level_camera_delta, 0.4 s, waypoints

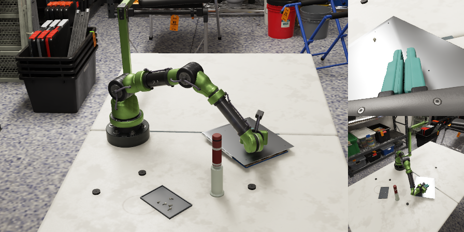R 261 972 1672, 15 35 92, 99 1 -17, 6. Camera 1019, -2 47 88, 100 4 0

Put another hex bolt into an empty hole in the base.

R501500500500500500526
